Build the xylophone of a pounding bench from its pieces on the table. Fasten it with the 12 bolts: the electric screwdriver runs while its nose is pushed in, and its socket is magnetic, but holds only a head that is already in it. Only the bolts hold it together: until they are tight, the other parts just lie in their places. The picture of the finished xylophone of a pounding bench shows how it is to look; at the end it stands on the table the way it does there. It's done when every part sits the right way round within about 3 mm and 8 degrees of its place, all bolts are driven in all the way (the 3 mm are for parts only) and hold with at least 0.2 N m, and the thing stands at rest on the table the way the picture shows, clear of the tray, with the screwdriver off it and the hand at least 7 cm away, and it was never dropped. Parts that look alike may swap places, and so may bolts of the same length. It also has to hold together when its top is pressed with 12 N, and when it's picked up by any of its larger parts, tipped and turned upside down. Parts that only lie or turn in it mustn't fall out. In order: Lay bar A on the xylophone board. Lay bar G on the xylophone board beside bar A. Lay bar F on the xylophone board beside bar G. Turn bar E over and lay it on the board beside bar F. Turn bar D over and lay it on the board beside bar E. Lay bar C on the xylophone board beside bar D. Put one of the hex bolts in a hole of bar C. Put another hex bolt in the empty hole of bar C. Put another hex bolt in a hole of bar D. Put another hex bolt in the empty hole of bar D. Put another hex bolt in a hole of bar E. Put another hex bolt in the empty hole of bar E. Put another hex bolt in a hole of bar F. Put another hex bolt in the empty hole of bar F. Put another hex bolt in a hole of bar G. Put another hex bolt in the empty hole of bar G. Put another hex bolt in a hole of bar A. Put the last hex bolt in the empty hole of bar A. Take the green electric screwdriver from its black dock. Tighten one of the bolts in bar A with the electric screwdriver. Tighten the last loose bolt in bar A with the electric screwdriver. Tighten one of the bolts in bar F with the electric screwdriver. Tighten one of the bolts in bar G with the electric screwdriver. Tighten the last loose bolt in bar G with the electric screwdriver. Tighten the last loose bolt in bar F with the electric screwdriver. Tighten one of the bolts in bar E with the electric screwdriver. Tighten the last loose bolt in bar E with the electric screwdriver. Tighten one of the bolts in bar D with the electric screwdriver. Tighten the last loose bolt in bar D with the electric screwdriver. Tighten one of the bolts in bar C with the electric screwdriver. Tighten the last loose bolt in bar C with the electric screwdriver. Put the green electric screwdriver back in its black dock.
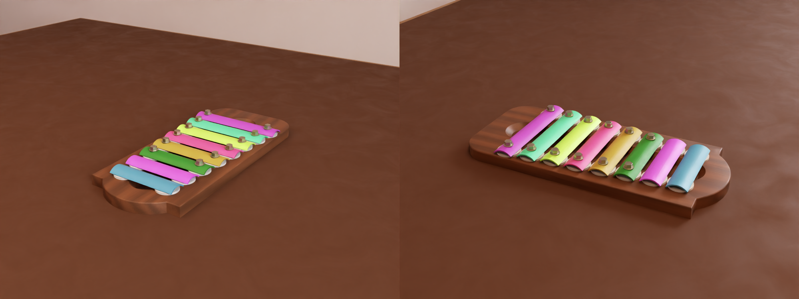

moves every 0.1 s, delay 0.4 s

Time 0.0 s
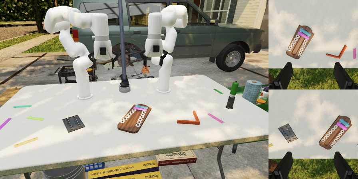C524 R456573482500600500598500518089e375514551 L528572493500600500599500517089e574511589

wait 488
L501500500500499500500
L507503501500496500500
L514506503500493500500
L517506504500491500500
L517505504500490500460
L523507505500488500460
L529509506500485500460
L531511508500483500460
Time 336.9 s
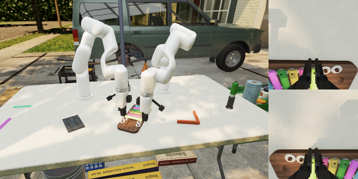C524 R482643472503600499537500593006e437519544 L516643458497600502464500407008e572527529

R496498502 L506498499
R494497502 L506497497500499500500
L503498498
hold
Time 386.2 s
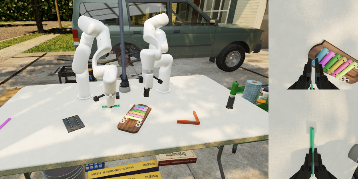C524 R459643497492587548485451586003e434518542 L520626506496600499517500401008e541516599

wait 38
R500502500
R500505500501500500500
R500506500
R500505499
R500503500
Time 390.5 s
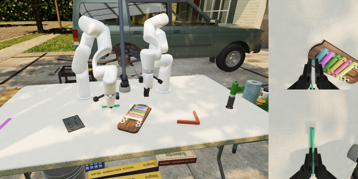C524 R459643497492587549484450585003e435518541 L520626506496600499517500401008e541516599

R500502500
hold
R500501500
hold
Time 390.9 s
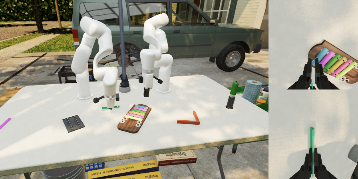C524 R459645497492586550484450585003e437520541 L520626506496600499517500401008e541516599

hold
hold
hold
hold
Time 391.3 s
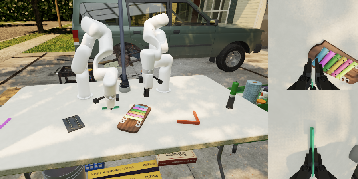C524 R459646497492586550485450585003e438520541 L520626506496600499517500401008e541516599

hold
hold
R500500500500500500514
hold
R500500500500500500503
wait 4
